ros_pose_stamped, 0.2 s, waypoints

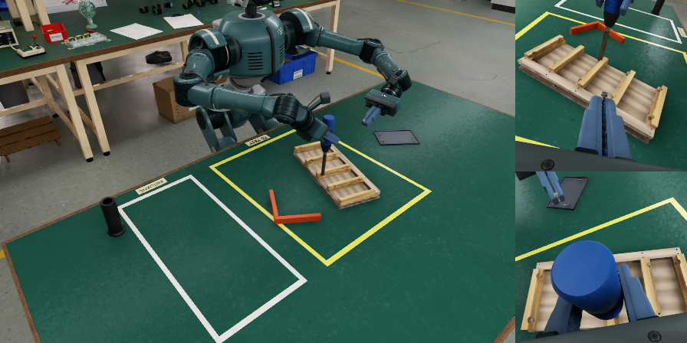R 583 -135 927, 14 76 -63, 98 -18 0, 35. L 557 72 892, 9 -91 -42, -100 -9 0, 2. Base. Camera 1223 -915 1535, -63 49 -60, 62 78 -1
right_pose: {position: {x: 0.5830, y: -0.1352, z: 0.9267}, orientation: {x: -0.693, y: -0.580, z: -0.328, w: 0.273}}
right_gripper: {position: 0.0352}
left_pose: {position: {x: 0.5570, y: 0.0717, z: 0.8919}, orientation: {x: 0.622, y: -0.567, z: 0.400, w: 0.363}}
left_gripper: {position: 0.0017}
base: {forward: 0.0000, left: 0.0000, turn_left: 0.000}

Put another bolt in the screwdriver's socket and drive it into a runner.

right_pose: {position: {x: 0.5830, y: -0.1352, z: 0.9209}, orientation: {x: -0.693, y: -0.580, z: -0.328, w: 0.274}}
right_gripper: {position: 0.0015}
left_pose: {position: {x: 0.5574, y: 0.0717, z: 0.8915}, orientation: {x: 0.622, y: -0.567, z: 0.399, w: 0.364}}
left_gripper: {position: 0.0002}
base: {forward: 0.0000, left: -0.0001, turn_left: 0.000}
